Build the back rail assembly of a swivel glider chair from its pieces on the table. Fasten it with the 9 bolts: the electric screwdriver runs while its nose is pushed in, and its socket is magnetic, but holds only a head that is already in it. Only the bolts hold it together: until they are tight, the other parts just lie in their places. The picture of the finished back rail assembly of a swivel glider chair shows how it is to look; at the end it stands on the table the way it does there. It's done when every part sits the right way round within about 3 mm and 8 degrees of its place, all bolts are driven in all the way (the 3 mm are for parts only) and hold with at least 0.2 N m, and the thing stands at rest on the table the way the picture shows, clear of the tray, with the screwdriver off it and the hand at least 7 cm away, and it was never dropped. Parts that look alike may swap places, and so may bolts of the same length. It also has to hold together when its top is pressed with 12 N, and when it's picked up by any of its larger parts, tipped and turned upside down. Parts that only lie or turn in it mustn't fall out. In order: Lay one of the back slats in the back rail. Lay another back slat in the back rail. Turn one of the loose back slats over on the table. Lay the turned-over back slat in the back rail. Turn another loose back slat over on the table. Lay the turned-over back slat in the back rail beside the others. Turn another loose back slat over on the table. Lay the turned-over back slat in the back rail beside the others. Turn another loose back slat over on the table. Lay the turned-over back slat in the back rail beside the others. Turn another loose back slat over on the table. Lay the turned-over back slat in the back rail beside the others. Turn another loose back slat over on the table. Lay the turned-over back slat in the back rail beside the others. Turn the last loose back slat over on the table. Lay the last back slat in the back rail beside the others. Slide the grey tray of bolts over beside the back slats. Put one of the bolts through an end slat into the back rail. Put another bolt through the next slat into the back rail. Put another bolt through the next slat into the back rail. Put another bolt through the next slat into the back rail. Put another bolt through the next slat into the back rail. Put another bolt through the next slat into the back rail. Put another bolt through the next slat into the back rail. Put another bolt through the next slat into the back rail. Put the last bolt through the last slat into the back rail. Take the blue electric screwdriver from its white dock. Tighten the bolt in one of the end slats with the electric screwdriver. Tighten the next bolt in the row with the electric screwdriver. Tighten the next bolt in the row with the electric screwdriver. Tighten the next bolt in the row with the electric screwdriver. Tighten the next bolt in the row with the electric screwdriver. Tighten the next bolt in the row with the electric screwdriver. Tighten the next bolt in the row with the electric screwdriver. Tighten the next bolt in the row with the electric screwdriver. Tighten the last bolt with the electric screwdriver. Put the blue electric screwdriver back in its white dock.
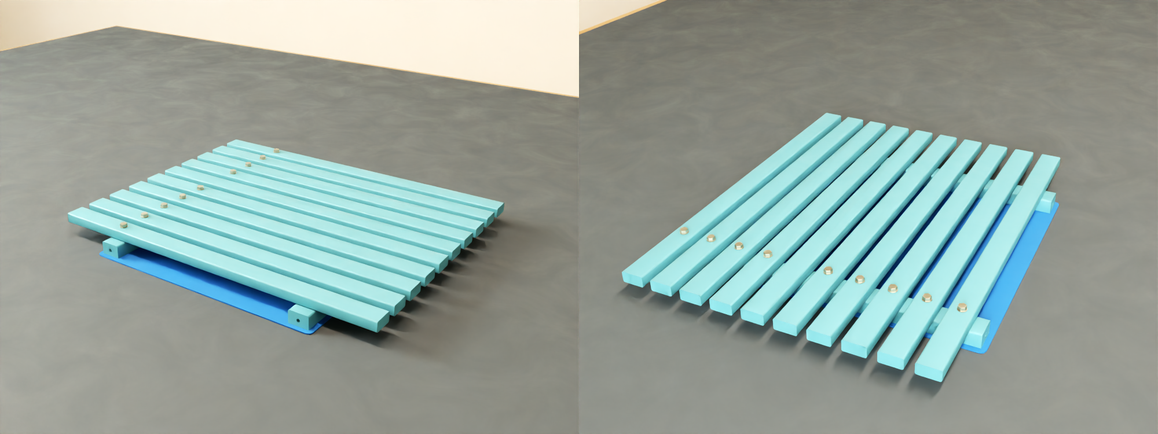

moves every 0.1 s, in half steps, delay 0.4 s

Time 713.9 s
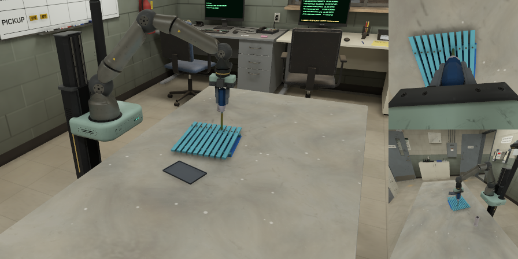C525 R532643623500600501594500467033e450554647

hold
R500510500
hold
hold
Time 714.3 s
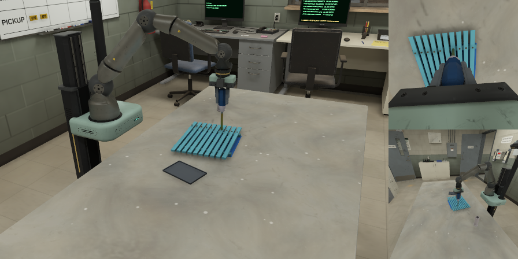C525 R532644623500600501594500467033e450554647

R500510500
hold
R500512500
hold
